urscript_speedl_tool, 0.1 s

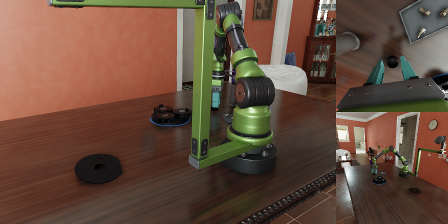R 229 380 1221, 0 100 0, -29 0 -96, 46. Camera 1175, 0 33 94, 100 0 0

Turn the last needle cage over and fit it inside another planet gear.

speedl(in_tool([-0.018, -0.003, 0.047, 0.00, 0.00, 0.00]), a=5)
rq_move(129)
